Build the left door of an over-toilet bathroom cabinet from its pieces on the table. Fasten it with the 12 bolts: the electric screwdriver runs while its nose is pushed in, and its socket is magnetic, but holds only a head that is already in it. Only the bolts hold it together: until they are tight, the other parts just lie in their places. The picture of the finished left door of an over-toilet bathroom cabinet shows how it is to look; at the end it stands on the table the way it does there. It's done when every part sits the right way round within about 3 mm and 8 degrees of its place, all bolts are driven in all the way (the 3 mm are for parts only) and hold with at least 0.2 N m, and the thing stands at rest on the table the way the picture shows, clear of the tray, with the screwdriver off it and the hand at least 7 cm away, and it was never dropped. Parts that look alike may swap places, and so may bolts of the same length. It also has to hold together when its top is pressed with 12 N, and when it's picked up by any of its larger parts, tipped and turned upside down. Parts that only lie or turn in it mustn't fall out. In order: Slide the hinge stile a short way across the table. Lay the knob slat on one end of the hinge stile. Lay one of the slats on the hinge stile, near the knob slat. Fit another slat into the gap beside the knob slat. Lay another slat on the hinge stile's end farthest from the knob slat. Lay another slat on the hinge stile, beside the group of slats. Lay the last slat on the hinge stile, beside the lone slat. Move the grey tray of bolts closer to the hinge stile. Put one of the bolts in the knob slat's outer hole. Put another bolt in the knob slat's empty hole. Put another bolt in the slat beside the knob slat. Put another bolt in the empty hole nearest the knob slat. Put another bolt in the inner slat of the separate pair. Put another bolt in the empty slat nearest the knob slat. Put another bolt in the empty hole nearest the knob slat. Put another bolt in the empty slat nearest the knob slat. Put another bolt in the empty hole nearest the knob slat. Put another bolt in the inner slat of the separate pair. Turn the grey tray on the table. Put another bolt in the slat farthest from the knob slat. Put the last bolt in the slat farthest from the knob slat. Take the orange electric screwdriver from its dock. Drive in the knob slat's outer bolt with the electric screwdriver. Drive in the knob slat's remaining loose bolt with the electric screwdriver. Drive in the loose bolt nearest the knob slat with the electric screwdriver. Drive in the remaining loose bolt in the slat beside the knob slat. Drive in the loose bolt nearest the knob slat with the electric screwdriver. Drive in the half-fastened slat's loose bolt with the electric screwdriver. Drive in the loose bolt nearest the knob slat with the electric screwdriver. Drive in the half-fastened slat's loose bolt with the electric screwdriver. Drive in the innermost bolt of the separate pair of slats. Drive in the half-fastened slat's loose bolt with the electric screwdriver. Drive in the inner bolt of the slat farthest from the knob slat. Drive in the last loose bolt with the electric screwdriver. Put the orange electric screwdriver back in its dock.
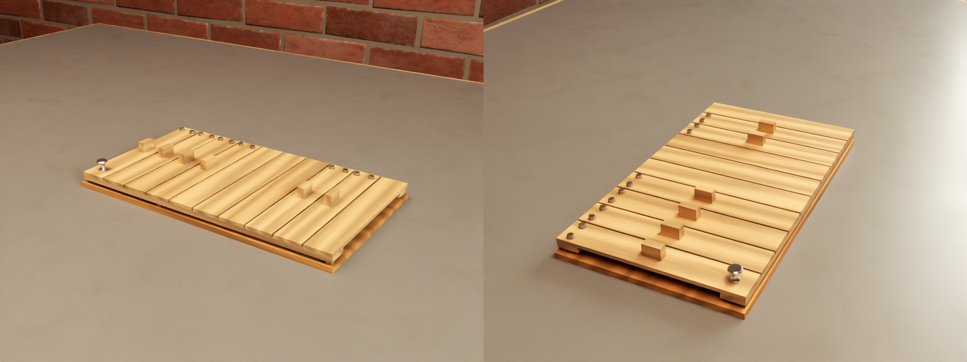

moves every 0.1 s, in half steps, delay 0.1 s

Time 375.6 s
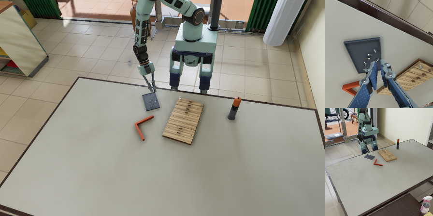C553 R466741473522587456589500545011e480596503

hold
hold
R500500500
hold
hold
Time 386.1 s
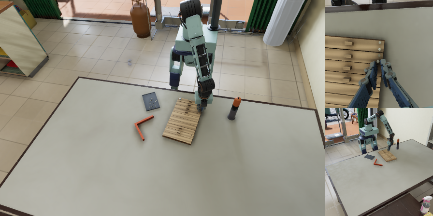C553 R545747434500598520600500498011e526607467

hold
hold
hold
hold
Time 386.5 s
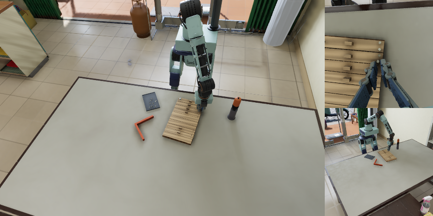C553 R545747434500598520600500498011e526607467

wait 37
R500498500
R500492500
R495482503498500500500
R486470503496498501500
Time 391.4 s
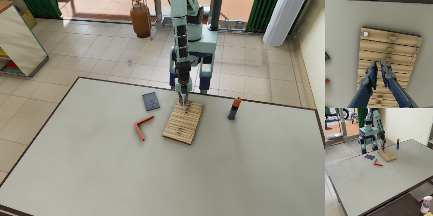C553 R515738441501599490600500505011e513589484

R392496521471492499500
R388494520471494499500
R396496520473494498500
R401502523474492496500
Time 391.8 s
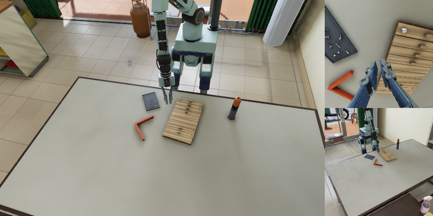C553 R488737446503594466599501511012e488589502

R408508521474494496500
R426510515479496497500
R451512509485496499500
R471512507492498500500
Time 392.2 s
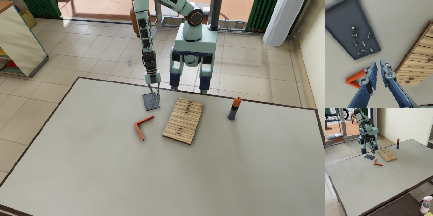C553 R472739449507588452599501516011e467600523

R486510503
R494506501
hold
hold
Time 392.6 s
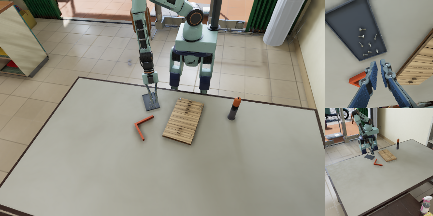C553 R470741450507587451599501516011e465602526

hold
hold
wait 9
R500502500498500499500
R500506502491500498500
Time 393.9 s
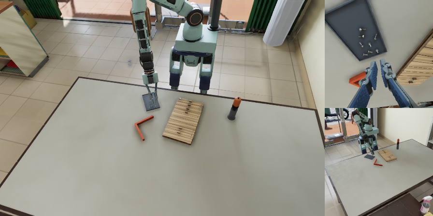C553 R470741450507587451599501516012e465602525

R499512506483500498500e484520518
R499518513474500496500
R497522515466500494500
R497526515459500493500
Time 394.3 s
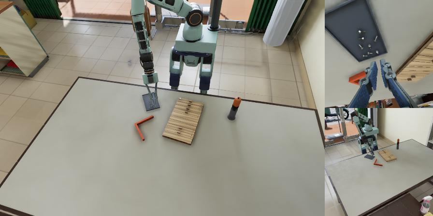C553 R470743451509581441599501516012e461607531

R498528511459500493500
R500526508466500494500
R499520504476500495500
R502516501487500497500
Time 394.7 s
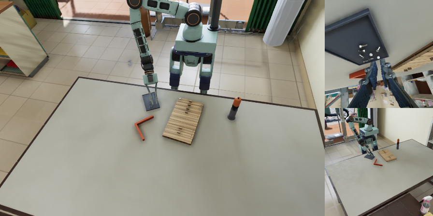C553 R469749453512560421599500516012e451629549

R501512498
R501508494498502500500
R500506492
R503504493
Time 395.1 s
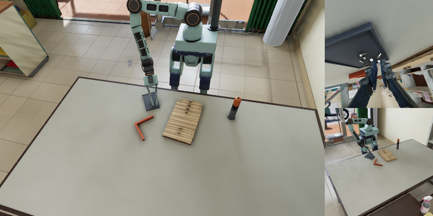C553 R470752452513555417599500515012e449636551

R501502496
R501504498
R501504498
hold
hold
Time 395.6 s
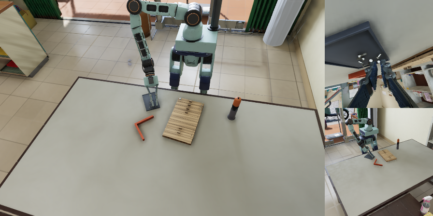C553 R470753452512555417599500515011e449637551

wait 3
R501504498502498500494
R501504498502498500494
R500504498500500500495
R498504500500502500495
R499500502
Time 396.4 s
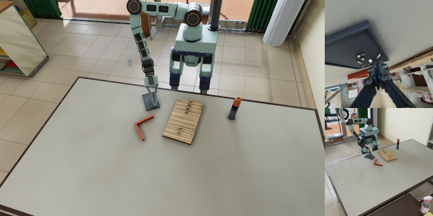C553 R470753452513555417599500516000e449637551

hold
R500500500
hold
hold
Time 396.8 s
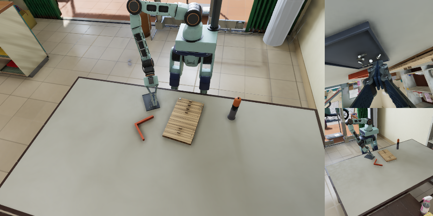C553 R470753452513555417599500515000e449637551

hold
hold
R500502498
hold
R500500500
hold
hold
hold
hold
R500500500500500500514
R500500500500500500504
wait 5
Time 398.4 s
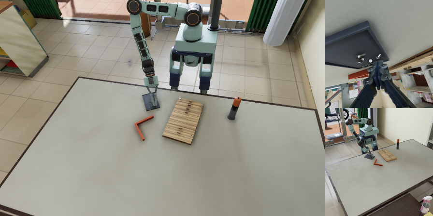C553 R470753452513555417599500515007e449636550

hold
hold
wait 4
R500498502
R499492502502500500500
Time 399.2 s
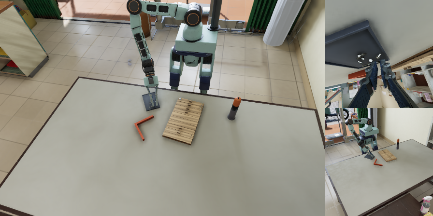C553 R470753452513555417599500515010e449636551

R498484500506500501500
R501480498513500503500
R503476495521500503500
R501470496530500503500
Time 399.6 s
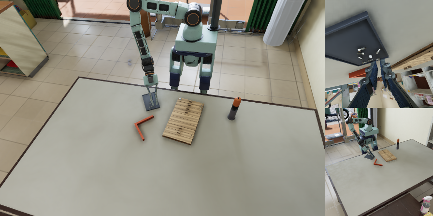C553 R470749452512561422599500515010e451626546

R501472494536500506500
R500478492539500507500
R503484493534500506500
R501486496528500504500
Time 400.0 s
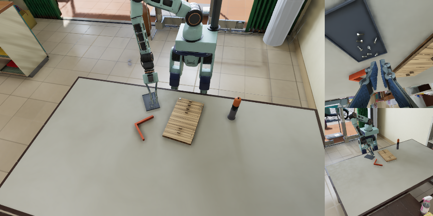C553 R470743451509580440599500515010e462606529

R500490498519500502500
R498492500511500502500
hold
R500500500
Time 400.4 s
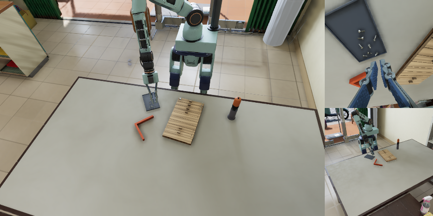C553 R470741451507586450599500515010e465602526

hold
hold
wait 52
R500498500
R500496500500498500500
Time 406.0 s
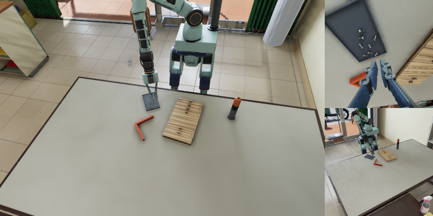C553 R470741451507587450599500515010e465602526

R500494498502494500500
R498492499502488500500
R491492498500480500500
R487492497498470500500
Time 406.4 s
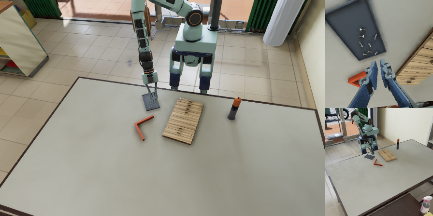C553 R470740450510587452598500520010e462604531

R483492496498462500504
R478494495500454500500
R478496495500448500500
R480500494500446500500
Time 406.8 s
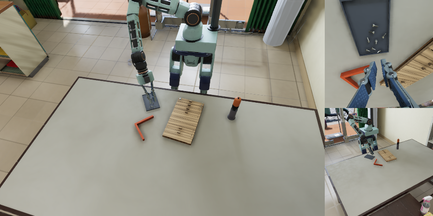C553 R466738450522587456589500546014e452625550

R483502496500446500497
R485506495500450500500
R486510495500458500500
R489510496500468500500
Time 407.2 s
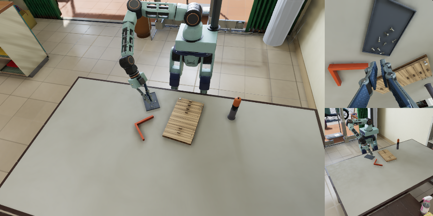C553 R461739448539587470561500579011e448643547

R491510498500478500500
R493508497498488500500
R497508497
R500504498500498502500
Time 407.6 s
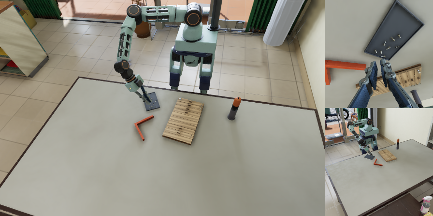C553 R459741448544586475548500587011e448646543

R500502500
hold
hold
hold
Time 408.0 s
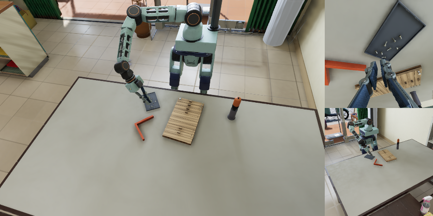C553 R459741448543587476548500588011e448646543

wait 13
R500500500500500498500
R498504500497500495500
R498508500493500489500
R496514501489500480500e500560518
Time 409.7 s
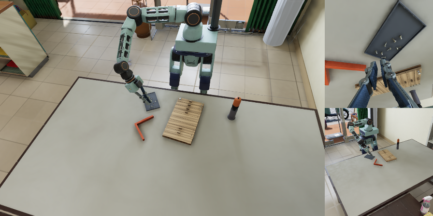C553 R459742448546585475548500588011e448648543

R497520503485500473500
R497526503482500465500
R496526501481500463500
R498532500482500467500
